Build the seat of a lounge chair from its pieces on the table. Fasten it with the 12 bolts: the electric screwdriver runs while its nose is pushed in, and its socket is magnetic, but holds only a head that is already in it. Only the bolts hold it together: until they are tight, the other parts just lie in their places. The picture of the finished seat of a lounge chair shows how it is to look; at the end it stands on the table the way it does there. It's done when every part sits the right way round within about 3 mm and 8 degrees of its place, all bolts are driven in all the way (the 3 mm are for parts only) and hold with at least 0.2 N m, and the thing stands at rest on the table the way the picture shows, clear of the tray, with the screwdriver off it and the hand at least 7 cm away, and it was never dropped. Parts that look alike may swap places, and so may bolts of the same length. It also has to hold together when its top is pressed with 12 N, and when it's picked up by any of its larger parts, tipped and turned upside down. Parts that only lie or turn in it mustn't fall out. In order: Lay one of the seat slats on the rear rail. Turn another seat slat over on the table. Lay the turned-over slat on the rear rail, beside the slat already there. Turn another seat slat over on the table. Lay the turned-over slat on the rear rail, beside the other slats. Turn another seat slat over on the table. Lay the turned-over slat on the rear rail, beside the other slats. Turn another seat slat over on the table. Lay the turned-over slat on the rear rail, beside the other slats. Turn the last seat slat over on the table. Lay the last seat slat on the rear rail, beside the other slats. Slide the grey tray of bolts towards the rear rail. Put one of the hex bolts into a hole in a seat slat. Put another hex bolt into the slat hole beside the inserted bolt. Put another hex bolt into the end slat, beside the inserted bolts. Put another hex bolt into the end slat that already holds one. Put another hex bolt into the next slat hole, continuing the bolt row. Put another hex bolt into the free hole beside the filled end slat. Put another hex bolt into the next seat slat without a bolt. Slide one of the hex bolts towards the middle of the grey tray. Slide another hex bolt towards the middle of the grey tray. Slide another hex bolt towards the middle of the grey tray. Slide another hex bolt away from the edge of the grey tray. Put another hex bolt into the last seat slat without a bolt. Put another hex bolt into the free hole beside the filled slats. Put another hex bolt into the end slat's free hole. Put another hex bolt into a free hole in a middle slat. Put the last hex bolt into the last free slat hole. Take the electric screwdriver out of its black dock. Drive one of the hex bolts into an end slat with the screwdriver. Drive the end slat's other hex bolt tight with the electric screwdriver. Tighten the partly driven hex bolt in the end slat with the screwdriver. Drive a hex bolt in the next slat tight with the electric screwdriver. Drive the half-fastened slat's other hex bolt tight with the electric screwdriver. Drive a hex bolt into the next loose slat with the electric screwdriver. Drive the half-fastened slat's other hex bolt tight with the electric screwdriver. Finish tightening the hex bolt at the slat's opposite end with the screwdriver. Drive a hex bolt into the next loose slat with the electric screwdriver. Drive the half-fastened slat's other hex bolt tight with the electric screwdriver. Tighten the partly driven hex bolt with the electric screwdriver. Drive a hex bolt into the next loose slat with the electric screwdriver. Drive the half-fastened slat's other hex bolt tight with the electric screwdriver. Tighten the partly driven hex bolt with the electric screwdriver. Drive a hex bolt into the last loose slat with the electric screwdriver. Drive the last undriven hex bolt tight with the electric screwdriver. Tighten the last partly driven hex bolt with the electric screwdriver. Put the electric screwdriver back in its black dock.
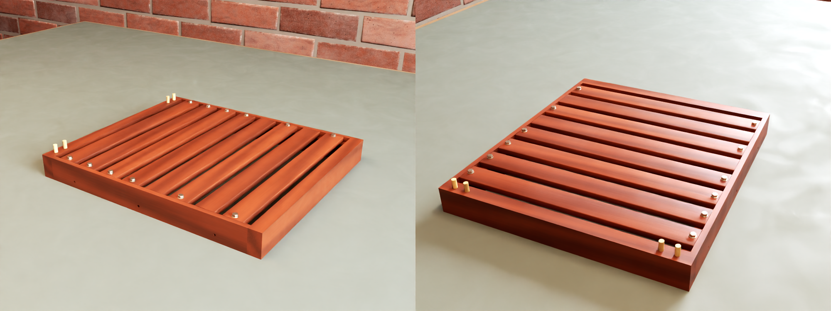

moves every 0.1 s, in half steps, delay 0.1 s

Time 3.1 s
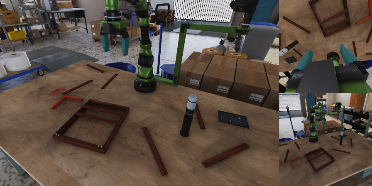C533 R474554414500600500414500551094e505516482

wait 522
R500500500500500500460
R495502504500502500460
R490506515500506500460
R477516531500512500460
R462526545500518500466
R452534560500522500500
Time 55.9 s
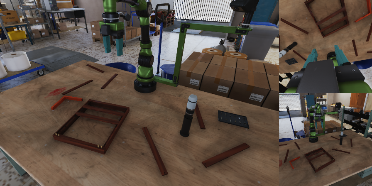C533 R470556419500600500418500557054e506515484

R450540573500526500500
R450542580500530500500
R452542581500532500500
R452542581502534501500
R456542583502534501500
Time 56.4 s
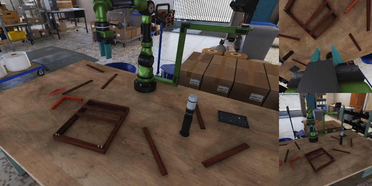C533 R456568439500600499437501577040e510514494

R457542584500534500500
R457544586500534500500
R457548584502534501500
R457550581502534501500
R456550578500534500500
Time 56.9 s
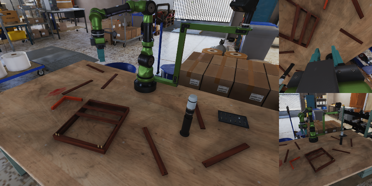C533 R444581463500600500466500594040e512514499

R453548579500534500500
R452546581500534500500
R452544581502532501500
R452542581502530501500
R453538584500530500500
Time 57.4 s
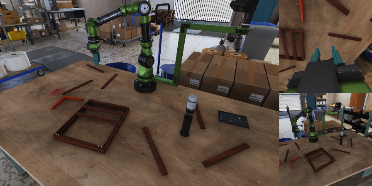C533 R431594485500600500497500600040e506514495

R456538587500528500500
R457538588502528501500
R459536589502528501500
R463534591501526503500
R467532596501524503500
